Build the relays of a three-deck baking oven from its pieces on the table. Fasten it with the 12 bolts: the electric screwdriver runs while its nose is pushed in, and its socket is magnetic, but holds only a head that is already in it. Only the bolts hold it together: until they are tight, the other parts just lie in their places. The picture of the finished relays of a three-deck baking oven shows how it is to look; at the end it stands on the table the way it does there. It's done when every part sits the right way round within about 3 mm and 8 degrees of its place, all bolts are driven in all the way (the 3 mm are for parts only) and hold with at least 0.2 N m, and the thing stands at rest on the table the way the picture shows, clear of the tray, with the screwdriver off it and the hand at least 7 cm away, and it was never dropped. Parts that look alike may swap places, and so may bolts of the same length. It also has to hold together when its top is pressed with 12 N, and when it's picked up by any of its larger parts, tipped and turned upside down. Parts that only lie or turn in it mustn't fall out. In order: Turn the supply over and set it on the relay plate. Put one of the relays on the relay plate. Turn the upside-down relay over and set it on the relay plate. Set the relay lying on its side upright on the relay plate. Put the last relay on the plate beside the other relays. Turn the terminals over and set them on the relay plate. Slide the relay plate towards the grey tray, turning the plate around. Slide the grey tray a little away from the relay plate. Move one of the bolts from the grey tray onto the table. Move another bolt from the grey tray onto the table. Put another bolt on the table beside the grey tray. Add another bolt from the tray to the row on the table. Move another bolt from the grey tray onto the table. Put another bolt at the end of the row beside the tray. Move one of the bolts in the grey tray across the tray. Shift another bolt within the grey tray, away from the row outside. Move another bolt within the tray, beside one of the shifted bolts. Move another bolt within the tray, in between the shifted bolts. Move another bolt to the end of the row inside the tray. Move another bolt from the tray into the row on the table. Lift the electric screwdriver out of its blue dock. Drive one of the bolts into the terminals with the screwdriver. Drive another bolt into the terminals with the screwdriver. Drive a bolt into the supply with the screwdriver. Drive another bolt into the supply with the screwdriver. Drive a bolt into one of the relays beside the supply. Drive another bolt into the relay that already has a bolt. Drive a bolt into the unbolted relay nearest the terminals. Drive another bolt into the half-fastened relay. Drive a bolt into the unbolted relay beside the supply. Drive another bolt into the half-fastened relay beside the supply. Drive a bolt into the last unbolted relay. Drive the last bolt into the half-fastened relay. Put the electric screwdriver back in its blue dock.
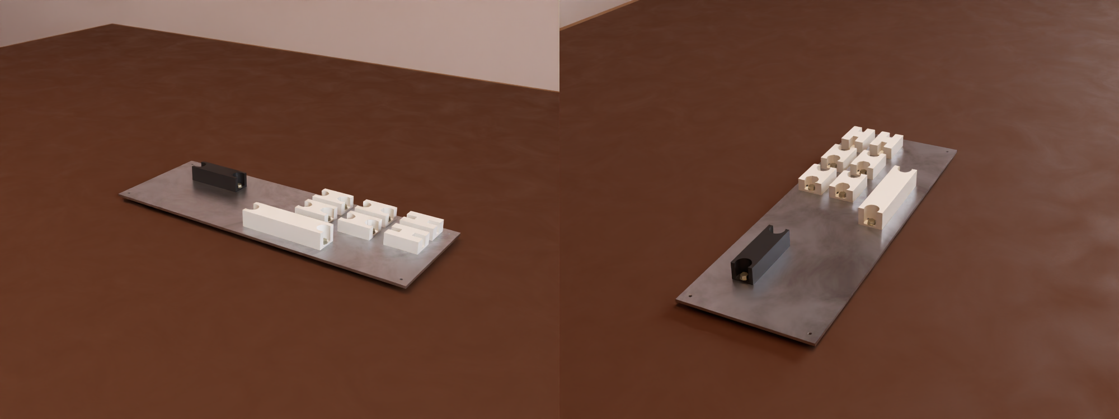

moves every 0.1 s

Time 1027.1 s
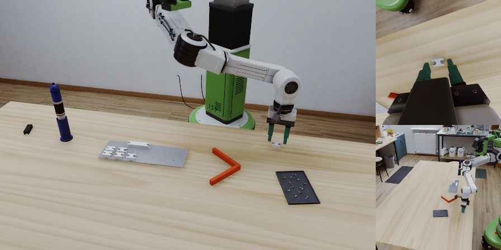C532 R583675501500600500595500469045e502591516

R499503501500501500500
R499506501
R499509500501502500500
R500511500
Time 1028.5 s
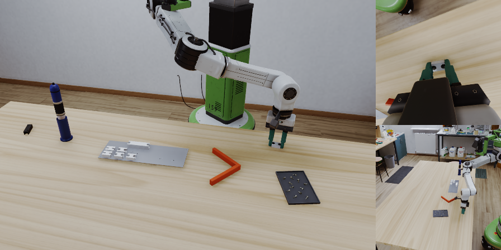C532 R583680501500600500594500466031e502595517

hold
hold
R500500500
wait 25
R500498500
R499495500
R495491499500503500500
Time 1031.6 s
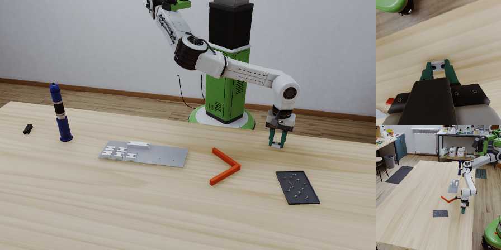C532 R583679501500600500594500466031e502595516

R490488499500508500500
R479485498500515500500e476490490
R468484497500522500500
R457486496500529500500
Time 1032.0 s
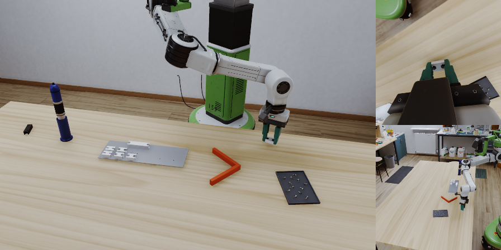C532 R574674501500600500585500448031e492591513

R451487495501533500500e449494492
R446492495501535500500
R444494494501536500500
R443497493501536500500e445501503
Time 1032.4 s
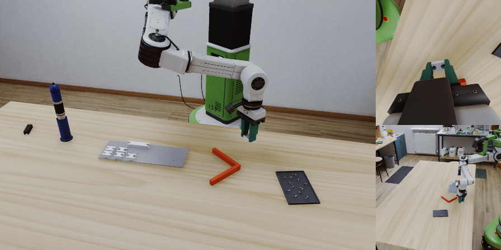C532 R552670498501600500549500413031e469590511

R444497492500536501500
R445498492500536501500
R445499494501536500500e449502513
R445498495501536500500
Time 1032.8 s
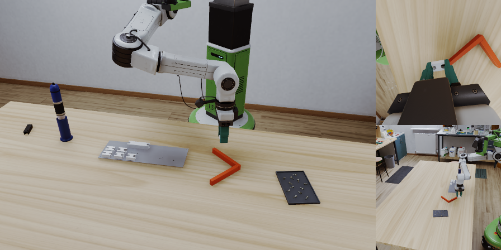C532 R528669495501600500498500400031e446591515

R445497496500536501500
R444497495500536501500
R444497494500536500500e454501524
R444498493500536500500
